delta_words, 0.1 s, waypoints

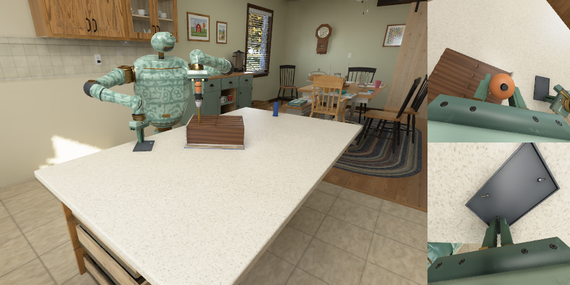R -410 462 1272, -1 100 0, -39 0 -92, 8. L -81 197 1279, 6 85 -53, -99 1 -10, 35. Base. Camera 1240, 0 35 94, 100 0 0

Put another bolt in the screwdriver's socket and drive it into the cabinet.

R down 2 near 1 open 1 L down 6 near 1 tipaway 0 close 35 B500500500
